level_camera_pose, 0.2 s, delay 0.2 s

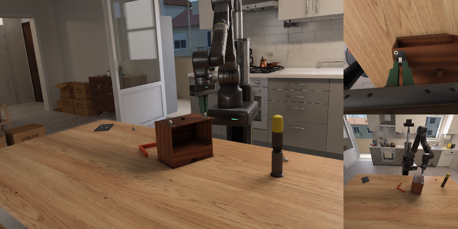R 123 289 1260, 0 100 0, -85 0 -53, 6. Base. Camera 503, -2 23 97, 100 7 0
R531572565500600500415500447006 B500500500

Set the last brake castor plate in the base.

R530572565501600500415501447021
